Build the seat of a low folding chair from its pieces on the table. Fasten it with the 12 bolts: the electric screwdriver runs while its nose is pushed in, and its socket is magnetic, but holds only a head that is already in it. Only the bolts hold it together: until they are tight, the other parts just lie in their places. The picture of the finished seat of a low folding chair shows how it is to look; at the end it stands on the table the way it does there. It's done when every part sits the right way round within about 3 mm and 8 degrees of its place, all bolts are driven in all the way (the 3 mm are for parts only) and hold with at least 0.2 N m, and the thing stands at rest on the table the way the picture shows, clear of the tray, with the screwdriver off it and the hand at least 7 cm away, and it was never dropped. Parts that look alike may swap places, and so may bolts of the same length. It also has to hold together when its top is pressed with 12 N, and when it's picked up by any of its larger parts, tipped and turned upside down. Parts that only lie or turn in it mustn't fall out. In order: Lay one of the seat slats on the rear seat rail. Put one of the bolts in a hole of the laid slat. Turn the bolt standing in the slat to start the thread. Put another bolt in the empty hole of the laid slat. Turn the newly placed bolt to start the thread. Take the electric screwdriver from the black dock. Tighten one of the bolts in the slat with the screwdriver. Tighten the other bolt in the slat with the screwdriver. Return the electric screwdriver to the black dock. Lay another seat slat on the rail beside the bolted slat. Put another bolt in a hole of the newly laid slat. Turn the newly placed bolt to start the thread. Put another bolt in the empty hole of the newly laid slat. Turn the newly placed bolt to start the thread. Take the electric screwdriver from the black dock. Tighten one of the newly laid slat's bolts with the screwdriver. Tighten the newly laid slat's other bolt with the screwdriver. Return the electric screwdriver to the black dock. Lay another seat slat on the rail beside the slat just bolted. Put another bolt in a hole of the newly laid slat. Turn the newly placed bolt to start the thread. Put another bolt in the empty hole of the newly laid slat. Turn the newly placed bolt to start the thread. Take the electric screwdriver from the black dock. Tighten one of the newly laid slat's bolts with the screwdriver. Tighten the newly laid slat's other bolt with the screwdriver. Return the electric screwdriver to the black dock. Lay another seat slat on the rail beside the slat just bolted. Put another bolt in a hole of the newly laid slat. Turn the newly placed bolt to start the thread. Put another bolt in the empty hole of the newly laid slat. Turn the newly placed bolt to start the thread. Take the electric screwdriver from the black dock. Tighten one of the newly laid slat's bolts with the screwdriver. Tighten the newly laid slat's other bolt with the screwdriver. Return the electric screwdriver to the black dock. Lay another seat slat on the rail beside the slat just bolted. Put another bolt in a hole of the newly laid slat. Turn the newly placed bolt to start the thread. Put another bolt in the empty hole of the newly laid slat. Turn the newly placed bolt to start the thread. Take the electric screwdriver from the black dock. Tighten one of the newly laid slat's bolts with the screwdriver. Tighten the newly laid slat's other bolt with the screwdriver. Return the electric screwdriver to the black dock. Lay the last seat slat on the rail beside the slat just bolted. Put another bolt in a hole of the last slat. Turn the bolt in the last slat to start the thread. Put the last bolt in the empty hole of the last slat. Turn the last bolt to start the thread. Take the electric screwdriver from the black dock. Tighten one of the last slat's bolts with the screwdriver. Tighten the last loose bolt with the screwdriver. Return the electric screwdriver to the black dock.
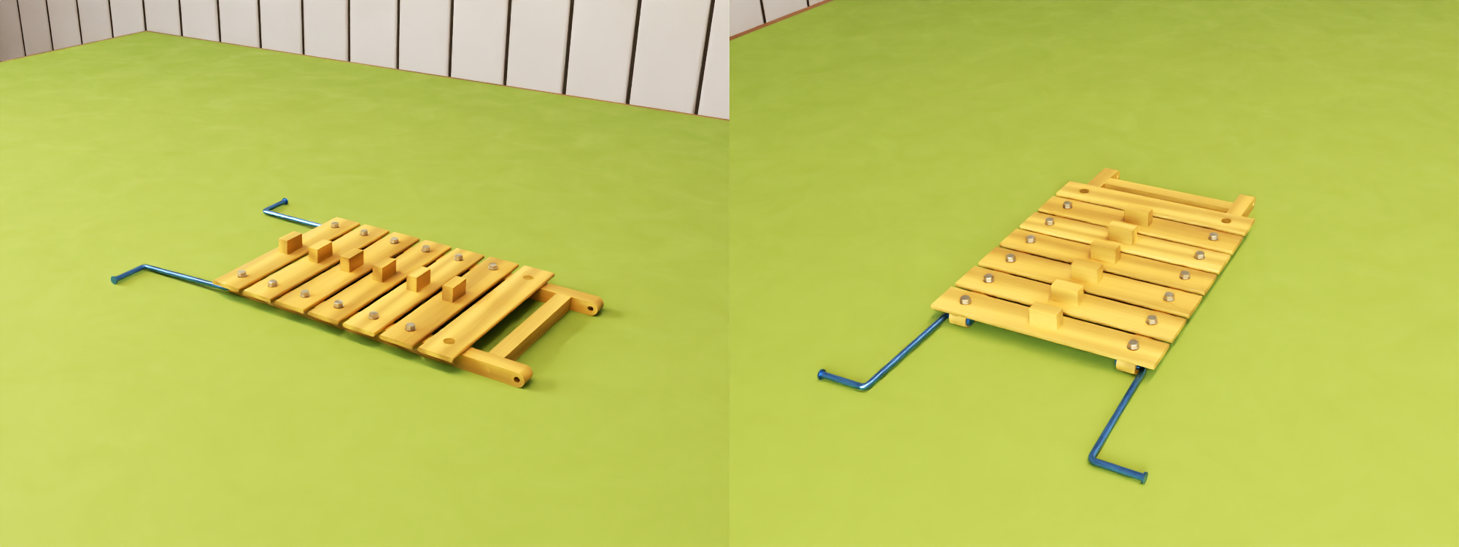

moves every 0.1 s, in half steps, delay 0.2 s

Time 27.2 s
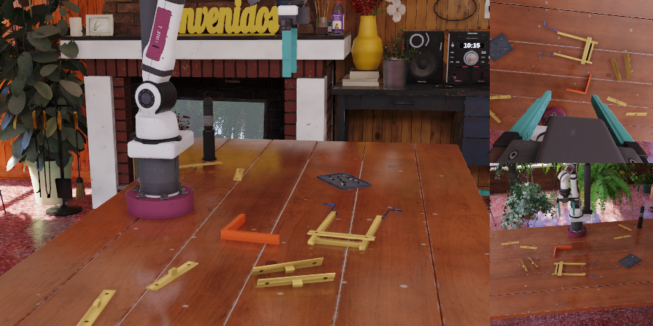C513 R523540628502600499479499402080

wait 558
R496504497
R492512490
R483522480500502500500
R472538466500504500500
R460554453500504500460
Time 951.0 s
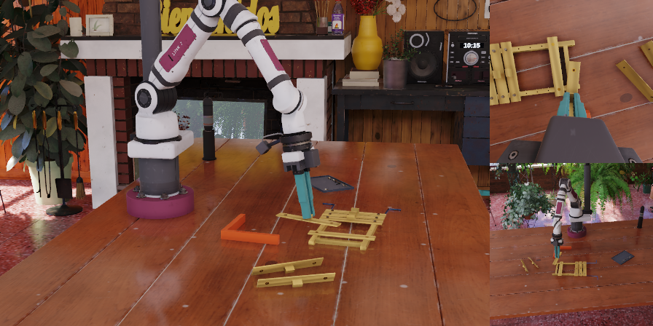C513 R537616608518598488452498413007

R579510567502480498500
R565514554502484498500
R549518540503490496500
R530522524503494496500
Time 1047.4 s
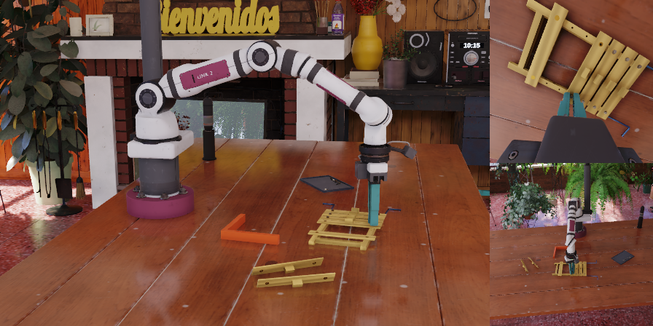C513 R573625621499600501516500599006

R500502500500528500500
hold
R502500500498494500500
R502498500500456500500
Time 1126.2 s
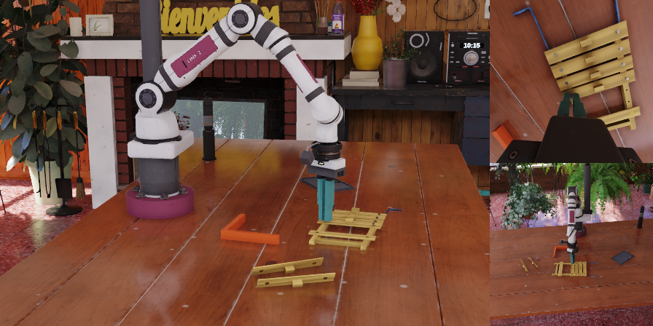C513 R545625628502600501564499423006

R502502500498612500500
R502502500500614498500
R500502500500610498500
R500502498500574500500
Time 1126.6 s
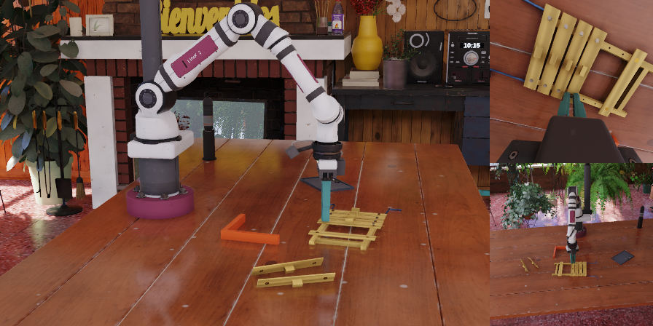C513 R544625629501600498476499403006

R500502498500532500500
hold
hold
hold
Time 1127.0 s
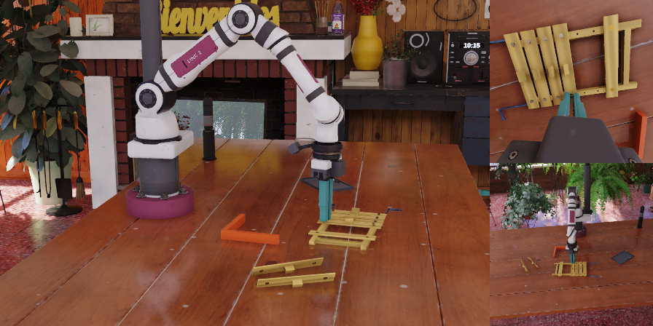C513 R544625630501600498445499417006

R500502500498504500500
R500502500498540500500
R500502498500582500500
R500502498500606500500
R500502498498612500500
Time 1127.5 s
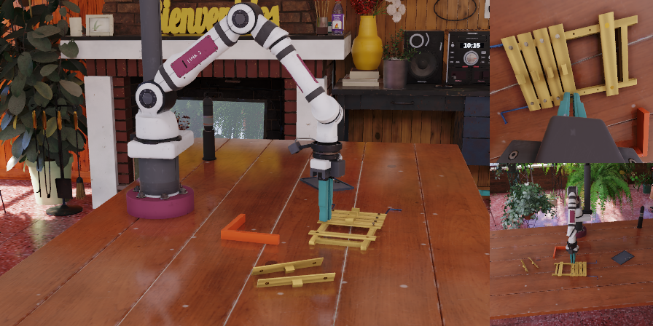C513 R544625630500600497429498430006

R500502500498612500500
R500502500498614500500
R500502500498612500500
R500502500498612500500
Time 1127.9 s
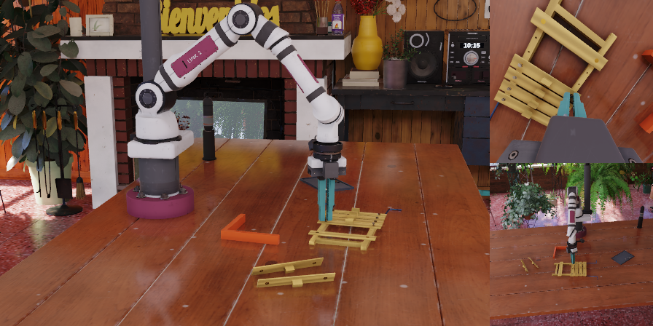C513 R545625631498600498400498504006

R498502500498612498500
R498502500498612498500
R498502500500612500500
R500502500500614500500
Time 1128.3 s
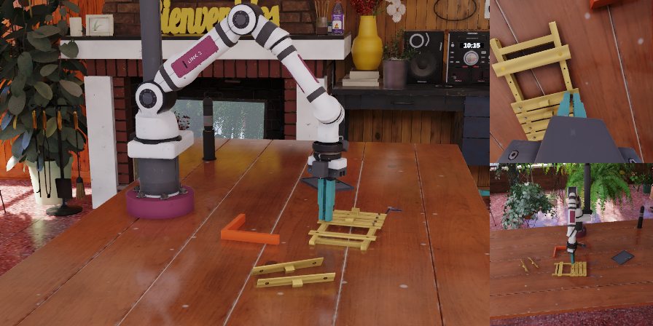C513 R546625631497600499428499570006

R498502500500614500500
R498502500498608500508
R498502500498570500500
R500502502500528500500
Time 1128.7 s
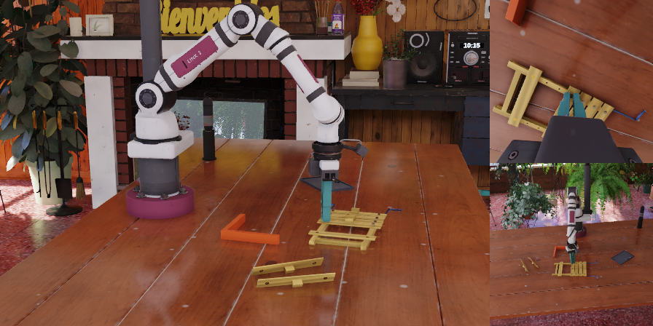C513 R547625630497600501514499599006

hold
R500500500500494500500
R500498498500458500500
R500498500500416500500
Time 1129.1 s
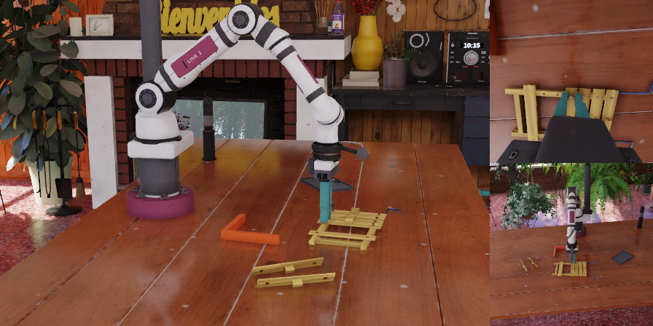C513 R547625630498600502535499594014

R500498500500394502500
R500500500500388502500
R500500500502388500500
R500500500502388500500
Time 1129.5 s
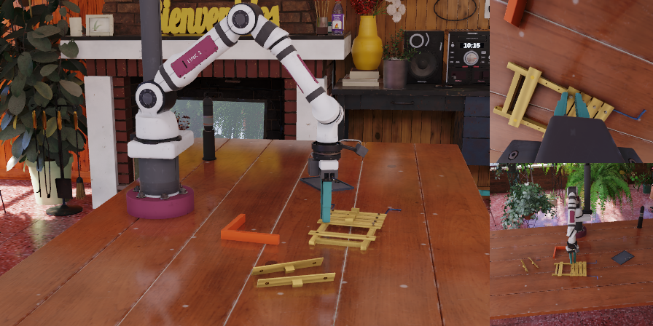C513 R547625631496600500475500597014

R500500500502390500500
R500500500502390500500
R500500500502390500500
R500500500500388500500
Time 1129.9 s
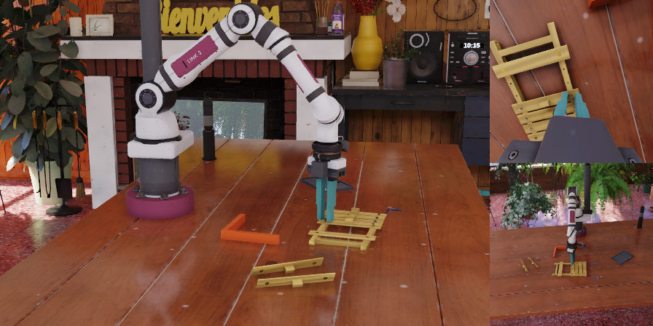C513 R546625631497600498412499547014

R500500500500388500500
R500500500500388502500
R500500500500390502500
R500500500502390500500
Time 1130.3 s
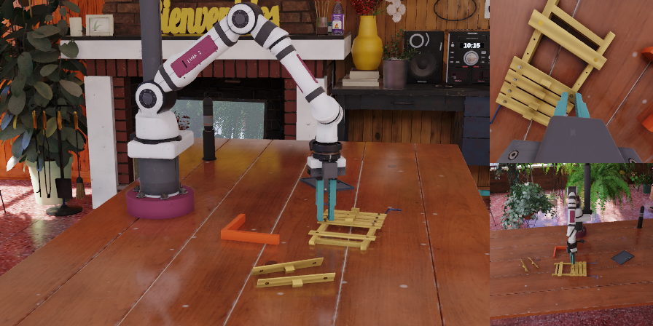C513 R545625631499600497403499477014

R500500500502390500500
R500500500500390500500
R500500500500388500500
R500500500500388502500
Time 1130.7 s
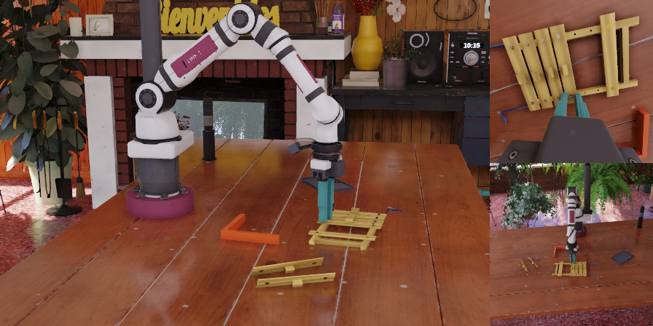C513 R544625629501600498459499409014

R500500500500388502500
R500500500502394500494
R500500500502432500500
R500500500500472500500
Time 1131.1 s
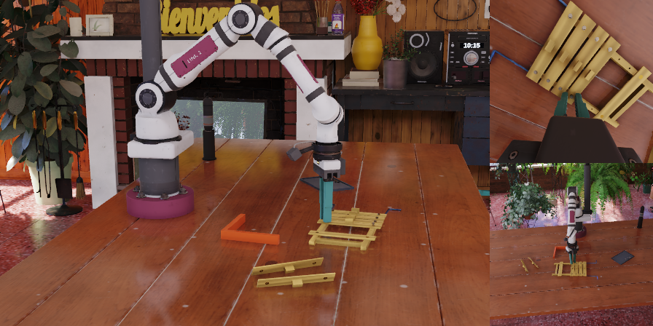C513 R545625629502600500540499408014

R500500500498494500497
hold
hold
R500500500500506500497
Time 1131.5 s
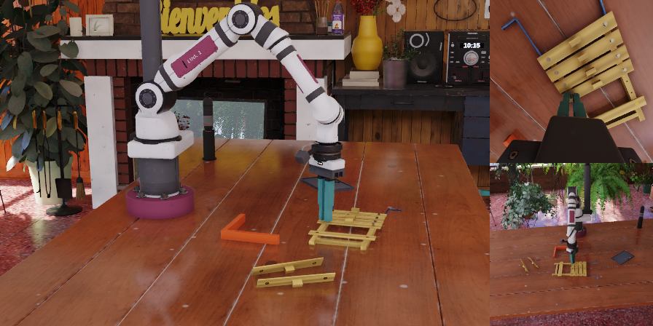C513 R545625628502600500559499419006

R500500500500542500500
R500502500500584500500
R500502500500606500500
R500502500500610500500
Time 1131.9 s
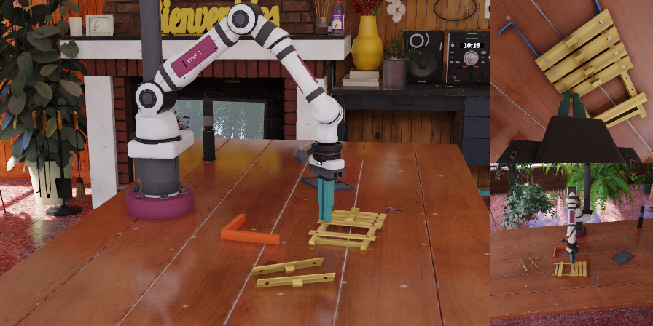C513 R545625628502600500540499408006

R500502500498612500500
R500502500498612500500
R500502500500610498500
R500502500500610498500
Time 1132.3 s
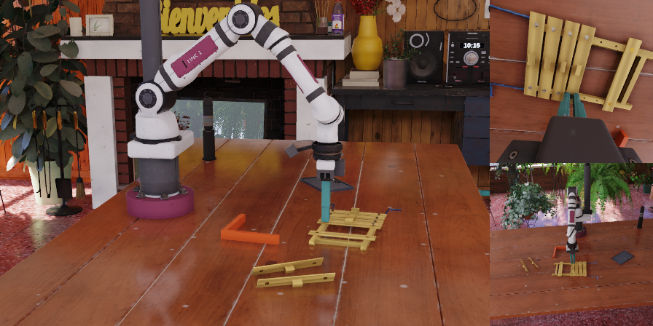C513 R544625629501600497460498408006

R500500500500612500500
R500500502500612500500
R500502502500612500500
R500502500498610500500
